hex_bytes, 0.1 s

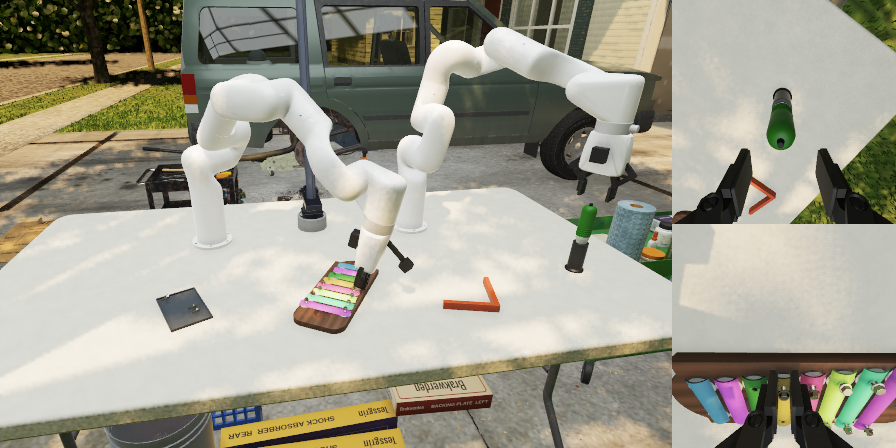R 66 553 898, -20 98 8, -37 0 -93, 11. L 674 361 1015, 0 100 0, 64 0 -77, 60. Camera 1360, 0 41 91, 100 0 0

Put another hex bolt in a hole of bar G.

800800800800800800B6880080080080080080053F
